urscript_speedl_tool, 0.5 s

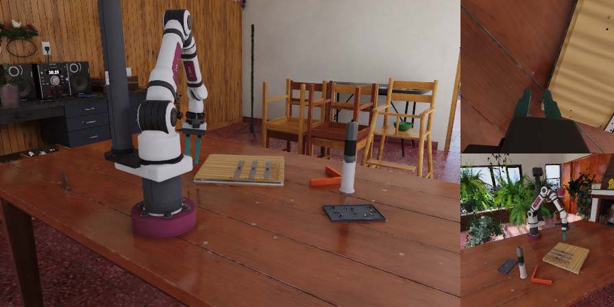R -142 394 1278, -11 99 0, 99 11 4, 21. Camera 457, 0 28 96, 100 1 0

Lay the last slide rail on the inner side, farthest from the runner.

speedl(in_tool([-0.018, -0.222, 0.029, 0.19, -0.04, -0.24]), a=5)
rq_move(209)
